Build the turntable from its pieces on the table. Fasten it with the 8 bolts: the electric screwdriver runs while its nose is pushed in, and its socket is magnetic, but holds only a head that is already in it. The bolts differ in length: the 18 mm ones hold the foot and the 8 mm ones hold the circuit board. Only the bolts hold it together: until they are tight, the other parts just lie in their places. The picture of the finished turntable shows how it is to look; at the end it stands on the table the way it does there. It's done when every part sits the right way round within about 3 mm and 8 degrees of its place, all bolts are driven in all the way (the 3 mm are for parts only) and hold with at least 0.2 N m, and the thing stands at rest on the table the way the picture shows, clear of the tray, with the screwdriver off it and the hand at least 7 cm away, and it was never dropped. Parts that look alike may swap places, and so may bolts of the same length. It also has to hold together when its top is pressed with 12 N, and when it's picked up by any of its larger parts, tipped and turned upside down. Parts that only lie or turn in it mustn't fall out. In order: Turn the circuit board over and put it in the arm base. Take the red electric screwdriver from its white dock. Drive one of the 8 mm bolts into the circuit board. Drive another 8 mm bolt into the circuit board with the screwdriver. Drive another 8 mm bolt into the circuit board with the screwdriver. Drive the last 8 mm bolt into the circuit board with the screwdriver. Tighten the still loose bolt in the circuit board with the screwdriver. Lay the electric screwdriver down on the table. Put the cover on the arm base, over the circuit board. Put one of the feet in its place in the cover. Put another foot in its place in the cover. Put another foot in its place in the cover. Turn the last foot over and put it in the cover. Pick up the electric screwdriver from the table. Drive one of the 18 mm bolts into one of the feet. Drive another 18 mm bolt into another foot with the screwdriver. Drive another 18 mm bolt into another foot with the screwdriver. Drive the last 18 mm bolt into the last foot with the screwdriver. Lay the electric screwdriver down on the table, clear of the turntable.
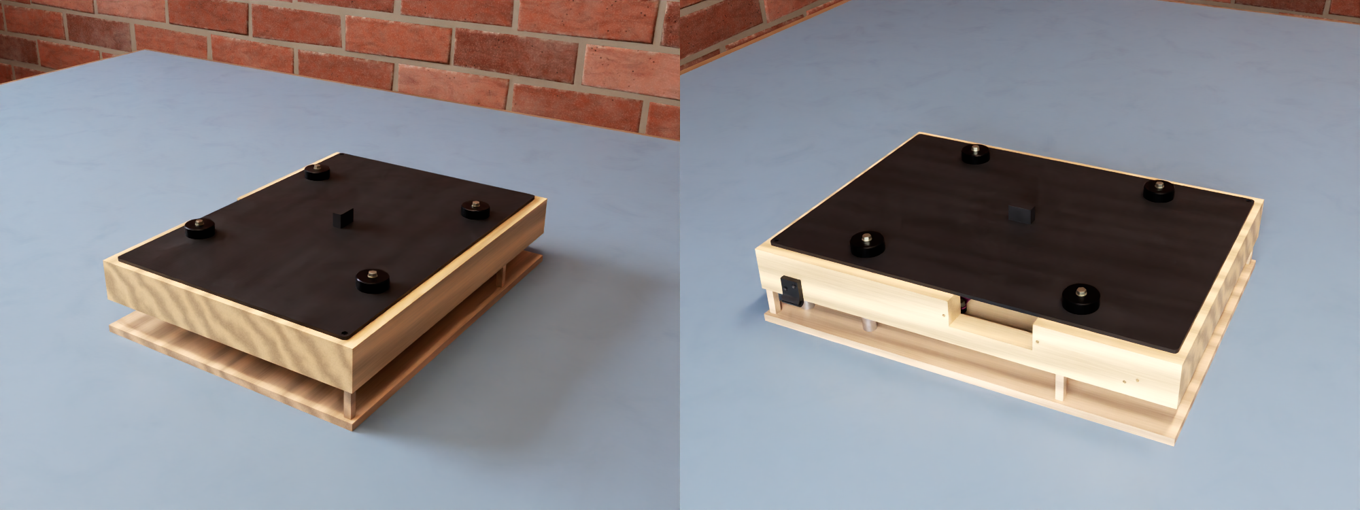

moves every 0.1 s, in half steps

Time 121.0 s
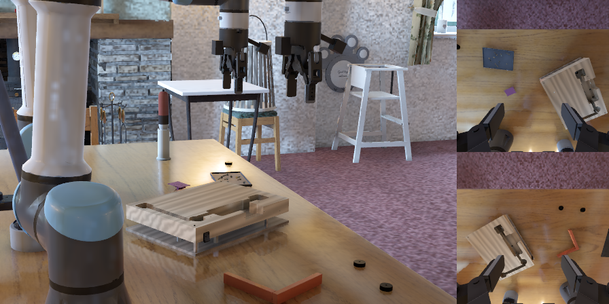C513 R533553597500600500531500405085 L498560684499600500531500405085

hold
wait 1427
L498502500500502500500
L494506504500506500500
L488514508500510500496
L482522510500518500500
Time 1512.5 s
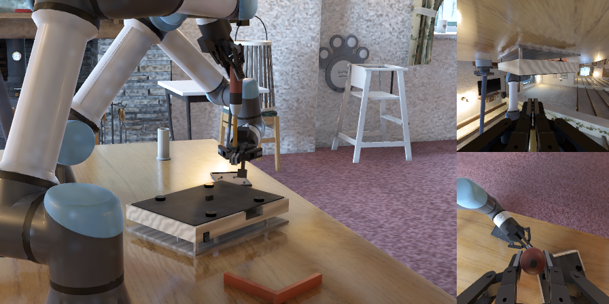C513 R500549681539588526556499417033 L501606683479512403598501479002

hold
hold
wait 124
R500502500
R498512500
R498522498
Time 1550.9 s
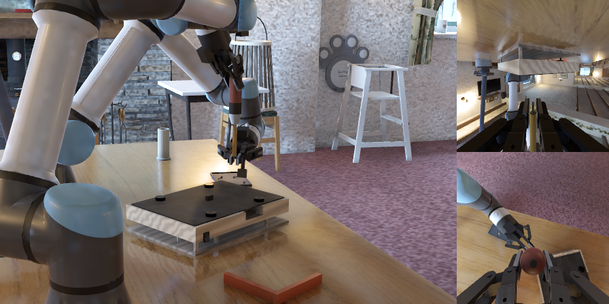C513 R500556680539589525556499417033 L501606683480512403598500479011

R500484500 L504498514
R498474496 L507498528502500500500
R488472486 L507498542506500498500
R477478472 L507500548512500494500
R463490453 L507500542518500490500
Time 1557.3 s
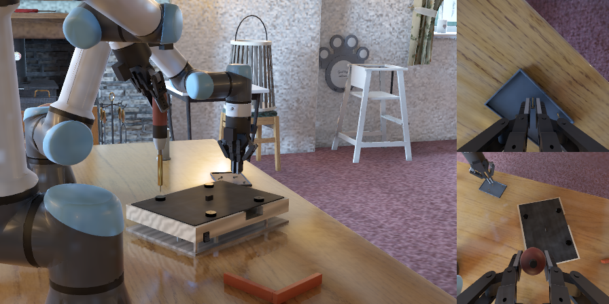C513 R457561624539588526557499418033 L504625734499600499584500446008

hold
hold
hold
hold
hold
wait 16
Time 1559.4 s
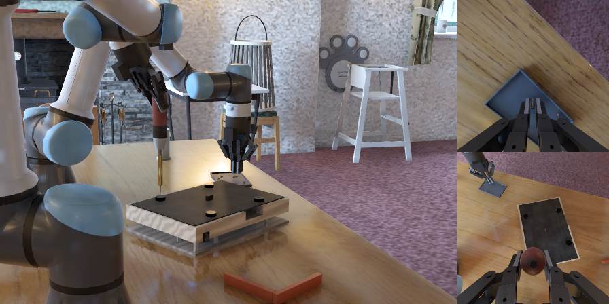C513 R457561624539588526557499418033 L504625734499600499584500446008

hold
hold
hold
hold
hold
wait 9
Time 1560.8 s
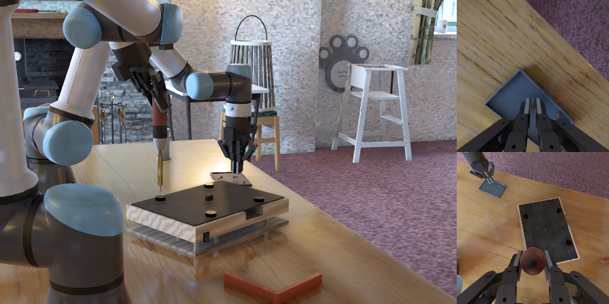C513 R457561624539588526557499418033 L504625734499600499584500446008

hold
hold
hold
hold
hold
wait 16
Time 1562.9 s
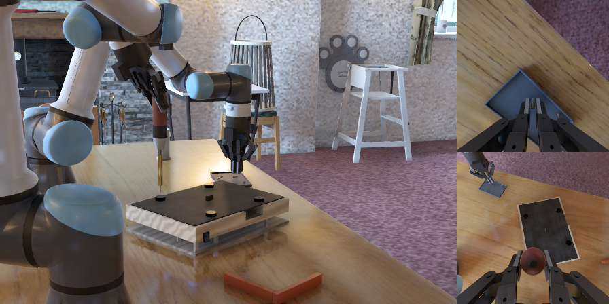C513 R457561624539588526557499418033 L504625734499600499584500446008

hold
hold
hold
hold
hold
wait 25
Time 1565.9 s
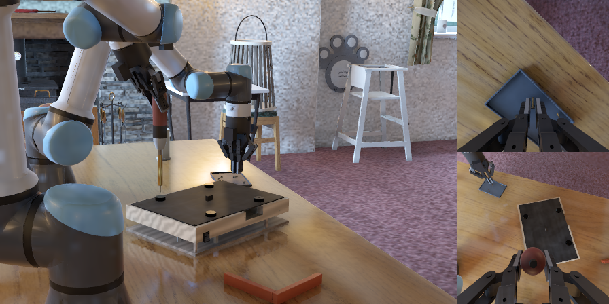C513 R457561624539588526557499418033 L504625734499600499584500446008

hold
hold
hold
hold
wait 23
R500500500
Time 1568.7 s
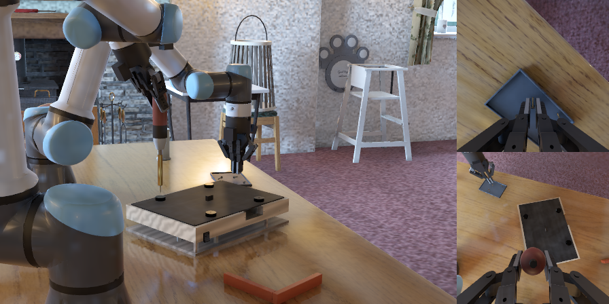C513 R457561624539588526557499418033 L504625734499600499584500446008

R500504500
R500504498
R498504498
R498504500
R500506500
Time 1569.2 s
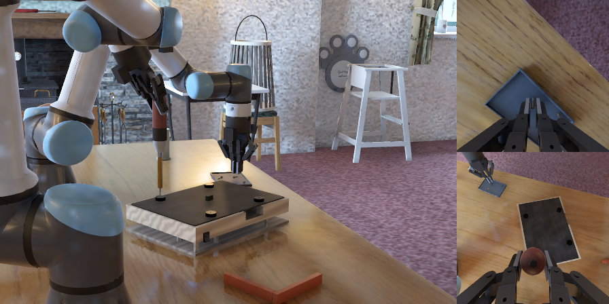C513 R456563624539588526557499418033 L504625734499600499584500446008

R502504500
R500504498
R500504498
R500506498
R502506500
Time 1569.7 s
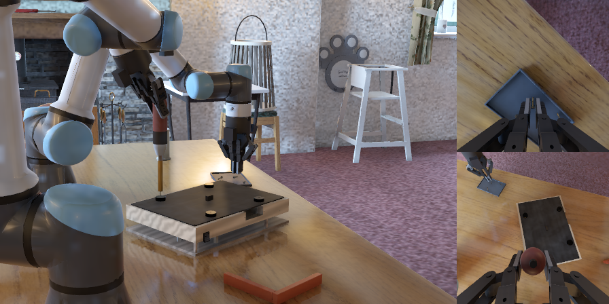C513 R457564624539588526557499418033 L504625734499600499584500446008

R502504500
R500504500
R500504500
R500504500
hold
R498502500
